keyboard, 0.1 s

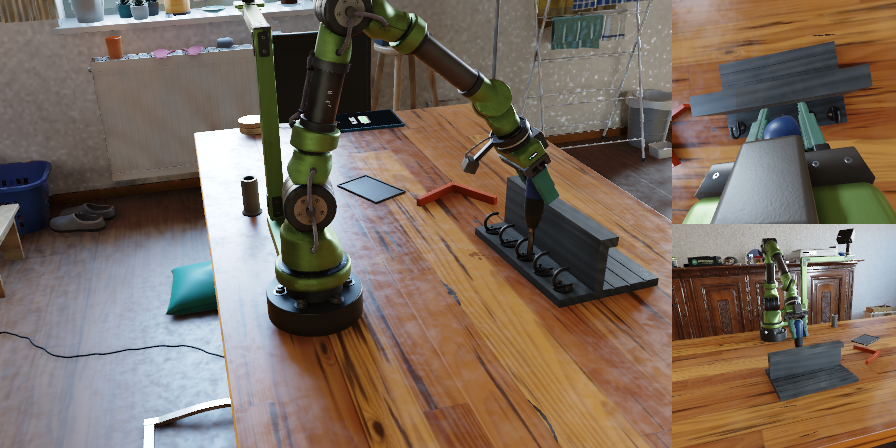R 358 526 1195, 51 85 15, 31 -1 -95, 40. Camera 1447, -2 44 90, 100 4 0

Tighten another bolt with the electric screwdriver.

> x40
